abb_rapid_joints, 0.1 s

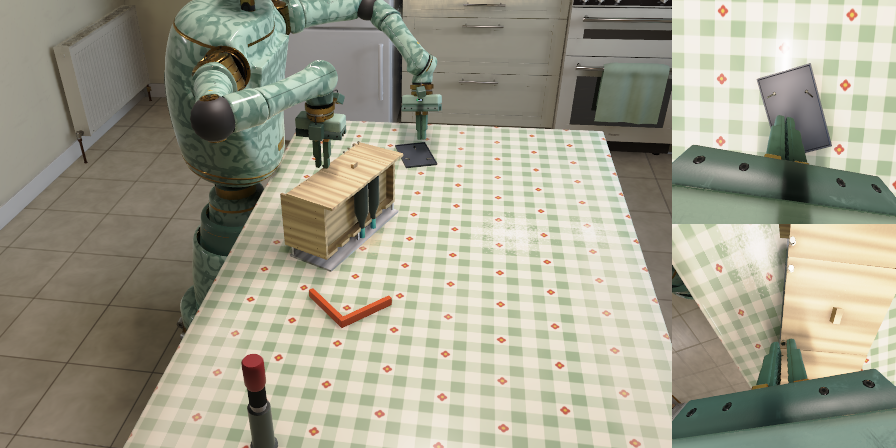R joints 123 76 -108 138 -118 108 -58, 350 -298 957, 0 0 -100, 100 -9 0, 10. L joints 104 39 -117 91 121 -56 139, 549 163 821, 6 -33 -94, -98 15 -11, 2. Torso joints 259. Base. Camera 699 -1741 1723, -18 82 -54, 98 19 -4
T_ROB_R: MoveAbsJ [123.5,76.0,-107.7,138.5,-117.8,107.9,-57.7], vmax, fine, tool0;
T_ROB_R: g_MoveTo 9.9;
T_ROB_L: MoveAbsJ [104.4,38.7,-117.3,90.6,120.5,-56.1,138.8], vmax, fine, tool0;
T_ROB_L: g_MoveTo 1.7;
Set_torso [259.0];
Set_base [0.0,0.0,0.0];

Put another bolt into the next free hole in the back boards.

T_ROB_R: MoveAbsJ [123.4,75.9,-107.7,138.5,-117.8,107.9,-57.6], vmax, fine, tool0;
T_ROB_R: g_MoveTo 21.1;
T_ROB_L: MoveAbsJ [100.3,42.9,-109.9,93.7,122.0,-57.5,115.6], vmax, fine, tool0;
T_ROB_L: g_MoveTo 0.3;
